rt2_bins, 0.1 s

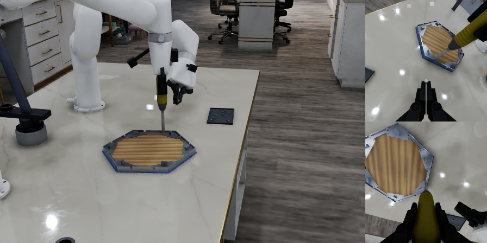R 434 121 184, 0 0 -100, -35 94 0, 34. L 452 260 93, -1 -76 -65, -82 -37 44, 2. Camera 814 -1153 620, -22 89 -39, 97 23 -2

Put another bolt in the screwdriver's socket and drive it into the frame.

0 128 128 128 128 128 128 254 121 127 128 122 106 112 255
